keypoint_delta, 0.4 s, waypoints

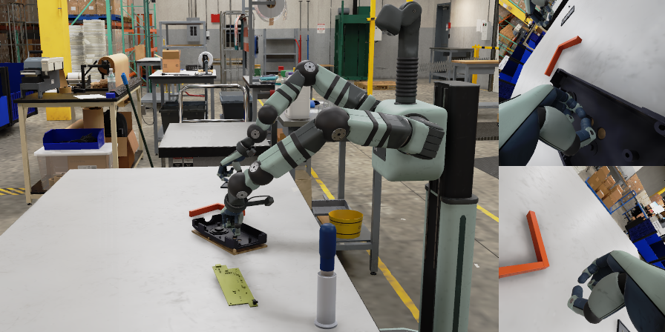R -73 505 2019, 0 100 0, -98 0 20, 0, tips 14 30 90, 15 49 91, 6 37 62, -9 34 55. L -46 572 1646, 0 100 0, 32 0 -95, 0, tips 15 -32 91, 16 -47 91, 6 -38 55, -9 -36 48. Base. Camera 589, 0 22 98, 100 1 0

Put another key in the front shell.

R500500500495500501504500499t500500500i500500499m500500499r500500500 L499505500m500500500r500500500 B500500500
